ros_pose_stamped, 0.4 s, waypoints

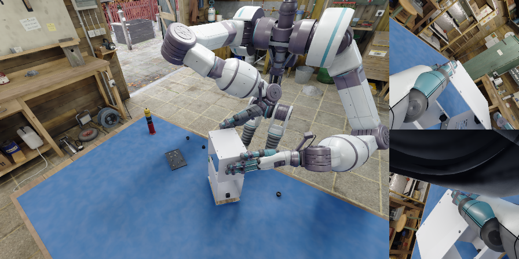R 496 46 328, 86 42 -30, 24 -83 -50, 35, tips 72 128 92, 38 177 119, 6 190 125. L 501 72 299, -28 -95 -13, -94 25 23, 35, tips 72 -128 91, 37 -178 119, 6 -190 126. Base. Camera 1039 244 843, -60 -49 -64, -60 80 -5
right_pose: {position: {x: 0.4957, y: 0.0463, z: 0.3283}, orientation: {x: -0.805, y: 0.035, z: -0.519, w: 0.286}}
right_gripper: {position: 0.0353}
right_thumb: {thumb_x: 0.0719, thumb_y: 0.1280, thumb_z: 0.0916}
right_index: {index_x: 0.0378, index_y: 0.1774, index_z: 0.1192}
right_middle: {middle_x: 0.0064, middle_y: 0.1901, middle_z: 0.1252}
left_pose: {position: {x: 0.5005, y: 0.0715, z: 0.2992}, orientation: {x: 0.516, y: -0.546, z: 0.331, w: 0.571}}
left_gripper: {position: 0.0353}
left_thumb: {thumb_x: 0.0724, thumb_y: -0.1282, thumb_z: 0.0913}
left_index: {index_x: 0.0375, index_y: -0.1779, index_z: 0.1190}
left_middle: {middle_x: 0.0062, middle_y: -0.1899, middle_z: 0.1256}
base: {forward: 0.0000, left: 0.0000, turn_left: 0.000}

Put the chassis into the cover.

right_pose: {position: {x: 0.5003, y: 0.0539, z: 0.3217}, orientation: {x: -0.795, y: 0.013, z: -0.521, w: 0.312}}
right_gripper: {position: 0.0201}
right_thumb: {thumb_x: 0.0719, thumb_y: 0.1280, thumb_z: 0.0917}
right_index: {index_x: 0.0405, index_y: 0.1679, index_z: 0.1289}
right_middle: {middle_x: 0.0081, middle_y: 0.1753, middle_z: 0.1398}
left_pose: {position: {x: 0.4933, y: 0.0629, z: 0.2907}, orientation: {x: 0.494, y: -0.562, z: 0.312, w: 0.586}}
left_gripper: {position: 0.0203}
left_thumb: {thumb_x: 0.0723, thumb_y: -0.1280, thumb_z: 0.0916}
left_index: {index_x: 0.0387, index_y: -0.1662, index_z: 0.1313}
left_middle: {middle_x: 0.0066, middle_y: -0.1787, middle_z: 0.1370}
base: {forward: -0.0001, left: 0.0000, turn_left: 0.000}
